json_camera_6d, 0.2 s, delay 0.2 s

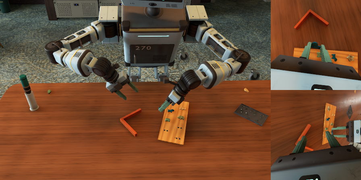R -27 19 1184, 62 61 50, 78 -52 -34, 66. L 136 88 1163, -56 65 51, 37 -35 86, 32. Base. Camera 893, 0 -78 -63
{"right": {"position": [-0.027, 0.019, 1.184], "rotation": [-0.048, -0.603, 0.797, 0.783, -0.518, -0.345], "gripper": 0.066}, "left": {"position": [0.136, 0.088, 1.163], "rotation": [-0.742, -0.670, 0.041, 0.368, -0.354, 0.860], "gripper": 0.032}, "base": [0.000, 0.000, 0.000]}

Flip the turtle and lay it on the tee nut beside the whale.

{"right": {"position": [-0.113, 0.009, 1.215], "rotation": [-0.083, -0.592, 0.802, 0.850, -0.463, -0.253], "gripper": 0.066}, "left": {"position": [0.141, 0.106, 1.149], "rotation": [-0.580, -0.680, 0.449, 0.709, -0.150, 0.689], "gripper": 0.024}, "base": [0.000, 0.000, 0.000]}
